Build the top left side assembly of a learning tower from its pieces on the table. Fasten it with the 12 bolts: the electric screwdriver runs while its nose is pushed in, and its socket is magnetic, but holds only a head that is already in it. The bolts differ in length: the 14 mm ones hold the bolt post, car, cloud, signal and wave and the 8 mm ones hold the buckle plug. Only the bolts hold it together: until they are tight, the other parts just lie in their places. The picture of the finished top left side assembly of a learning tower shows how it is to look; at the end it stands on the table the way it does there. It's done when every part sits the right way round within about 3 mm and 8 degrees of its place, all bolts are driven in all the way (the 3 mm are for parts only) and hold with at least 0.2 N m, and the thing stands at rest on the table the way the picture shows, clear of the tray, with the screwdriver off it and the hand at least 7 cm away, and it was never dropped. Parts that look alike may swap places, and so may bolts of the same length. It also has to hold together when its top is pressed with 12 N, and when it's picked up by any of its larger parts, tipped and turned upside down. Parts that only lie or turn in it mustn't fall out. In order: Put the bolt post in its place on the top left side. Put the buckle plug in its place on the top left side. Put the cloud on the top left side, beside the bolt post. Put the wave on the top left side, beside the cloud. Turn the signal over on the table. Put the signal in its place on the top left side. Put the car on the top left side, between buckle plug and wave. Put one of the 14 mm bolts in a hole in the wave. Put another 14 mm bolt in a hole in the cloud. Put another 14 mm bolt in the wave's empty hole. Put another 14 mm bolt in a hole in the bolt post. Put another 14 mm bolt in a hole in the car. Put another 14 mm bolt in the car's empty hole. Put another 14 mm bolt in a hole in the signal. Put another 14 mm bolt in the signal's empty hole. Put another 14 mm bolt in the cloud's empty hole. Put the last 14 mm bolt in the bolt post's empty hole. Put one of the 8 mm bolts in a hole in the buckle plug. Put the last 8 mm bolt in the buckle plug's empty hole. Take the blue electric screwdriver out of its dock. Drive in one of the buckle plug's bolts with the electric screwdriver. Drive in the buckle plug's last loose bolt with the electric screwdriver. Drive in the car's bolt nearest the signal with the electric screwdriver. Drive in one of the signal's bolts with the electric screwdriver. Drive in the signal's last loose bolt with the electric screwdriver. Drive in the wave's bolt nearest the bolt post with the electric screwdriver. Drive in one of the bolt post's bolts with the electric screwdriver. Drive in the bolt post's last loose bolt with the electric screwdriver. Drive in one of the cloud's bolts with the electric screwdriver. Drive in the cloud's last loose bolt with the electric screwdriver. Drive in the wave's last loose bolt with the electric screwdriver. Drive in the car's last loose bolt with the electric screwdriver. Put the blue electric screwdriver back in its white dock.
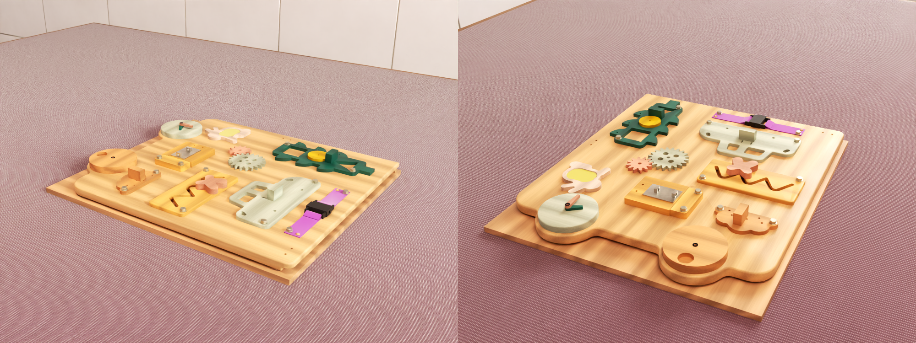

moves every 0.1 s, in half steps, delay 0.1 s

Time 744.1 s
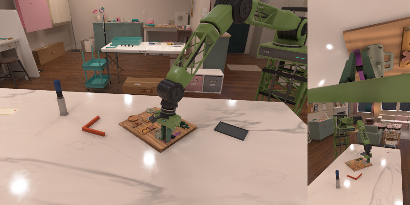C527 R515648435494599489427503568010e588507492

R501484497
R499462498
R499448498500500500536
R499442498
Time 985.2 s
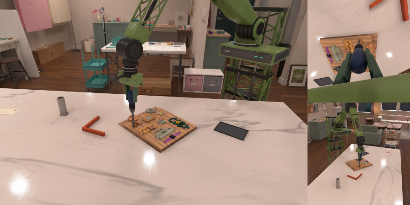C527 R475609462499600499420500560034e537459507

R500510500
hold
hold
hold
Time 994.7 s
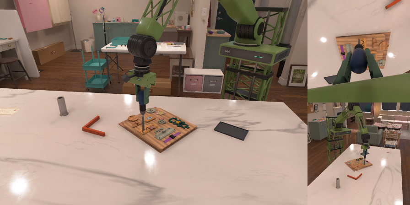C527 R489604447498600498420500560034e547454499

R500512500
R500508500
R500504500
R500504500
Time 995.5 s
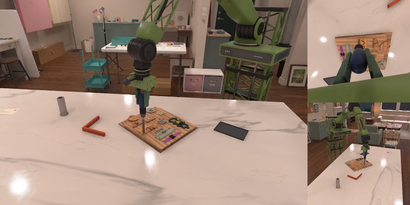C527 R489607447499600498420500560034e546456498

R500502500
R503502501
R503504501
R500508500
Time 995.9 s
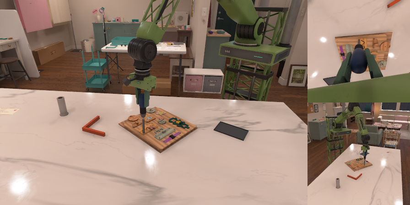C527 R489607447498600498420500560034e547456498

R500510500
hold
R500506500
R500508500
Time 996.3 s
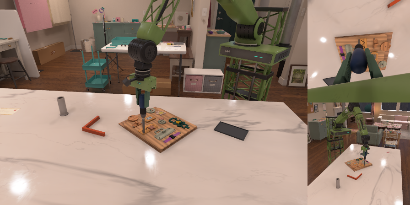C527 R489607447498600498420500560034e546456498

hold
R500508500498500501500
hold
hold
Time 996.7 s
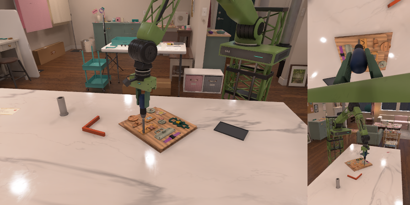C527 R489608447498600498420500560034e546456498

hold
hold
R500508500
hold
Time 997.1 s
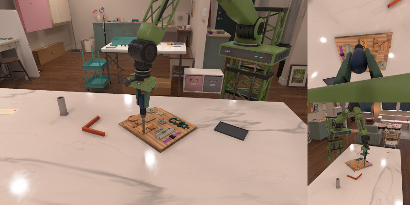C527 R489608447498600498420500560034e546456498

R500508500
hold
hold
R500508500
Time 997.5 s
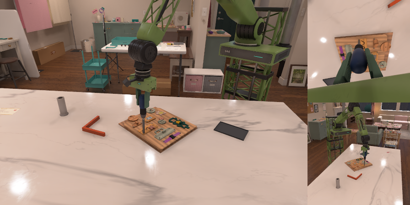C527 R489608447498600498420500560034e546456498

hold
hold
R500510500
hold
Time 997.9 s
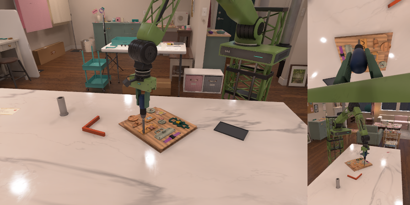C527 R489608447498600498420500560034e546457498

R500508500
hold
hold
hold
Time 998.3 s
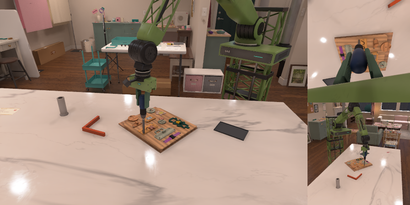C527 R489608447498600498420500560034e546457498

R500508500
hold
hold
R500510500
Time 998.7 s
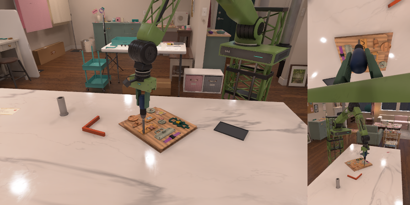C527 R489609447498600498420500560034e546457498

hold
R500508500
hold
hold
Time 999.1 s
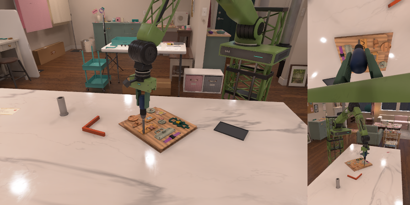C527 R489609447498600498420500560034e546457498

hold
hold
R500508500
R500510500
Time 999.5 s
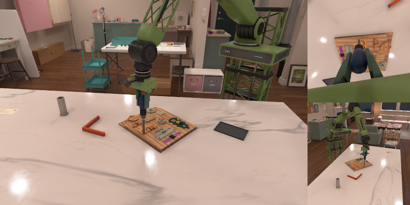C527 R489609447498600498420500560034e546457498

hold
R500508500
hold
hold
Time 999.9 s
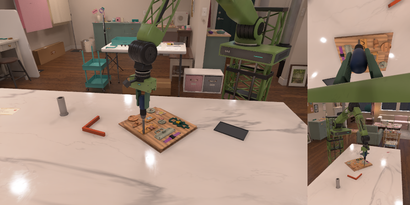C527 R489609447498600498420500560034e546457497

hold
R500508500
hold
R500510500
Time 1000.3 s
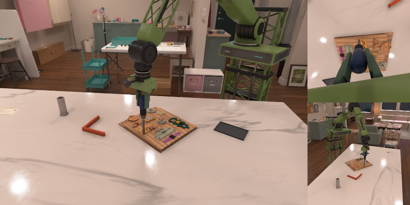C527 R489609447498600498420500560034e546457497

hold
R500508500
hold
hold
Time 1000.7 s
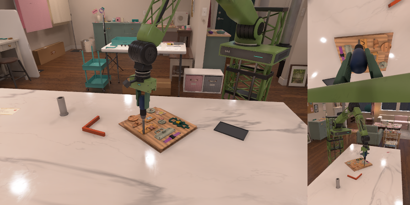C527 R489609447498600498420500560034e546457497

hold
hold
R500510500
hold
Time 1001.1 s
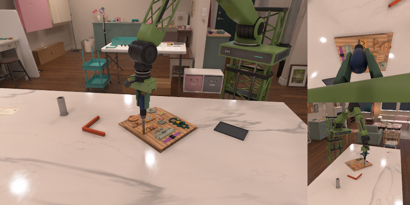C527 R489609447498600498420500560034e546457497

R500508500
hold
hold
hold
R500510500
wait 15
R500506500
R500498500
R501486502
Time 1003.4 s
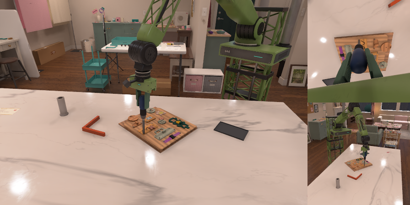C527 R489609447498600498420500560034e546457498

R501472502
R509464496
R522464490
R537476480
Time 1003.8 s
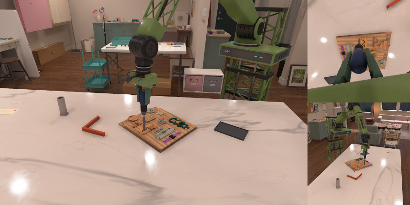C527 R491603446498600498420500560034e549452498

R551484473
R559490470
R559494470
R545494477
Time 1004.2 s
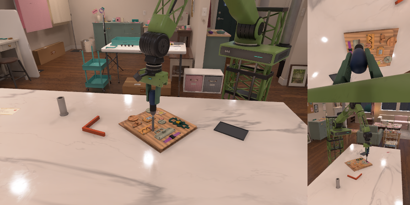C527 R503600440498600498420499560034e557448494

R530496487
R516498494
R506498498498500501500
hold
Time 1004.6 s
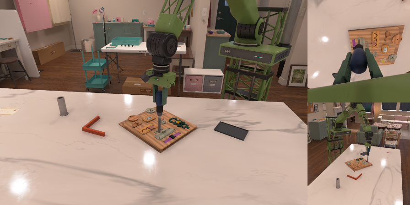C527 R508600438497600497420500560034e559447492

hold
hold
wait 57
R500502500
R501510497
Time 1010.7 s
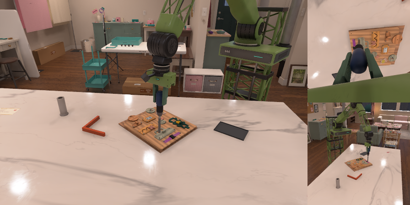C527 R508600438497600497420500560034e559447492

R501516497
R501520497
R501520497
R502516496
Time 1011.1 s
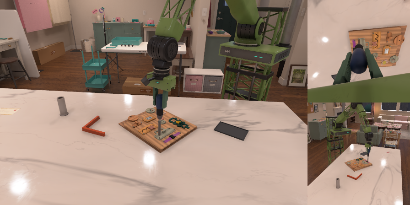C527 R508605438497600497420500560034e558450491

R501510497
R500506500
R500506500
R500504500
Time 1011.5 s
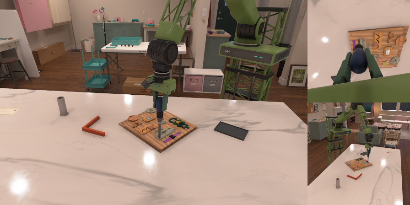C527 R508606437497600497420499560034e558451490

hold
hold
hold
R499500498
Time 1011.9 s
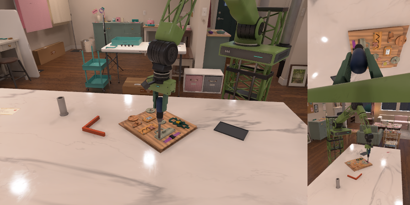C527 R508607437497600498420499560034e558452490

R497502499
R498502501
R498504501
R498508501
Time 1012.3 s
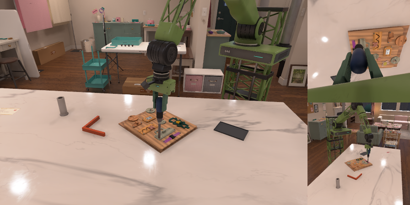C527 R508607438498600498420500560034e557452490

R499510498
hold
hold
hold
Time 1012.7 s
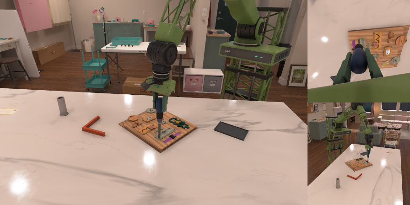C527 R508608438498600498420500560034e557452490

R497508499
hold
hold
R500506500
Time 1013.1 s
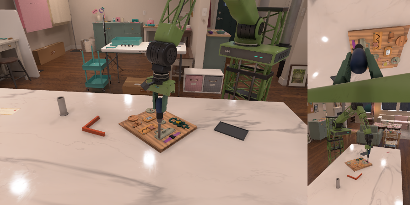C527 R508608438498600498420500560034e557453490

R500508500
hold
hold
R499508498
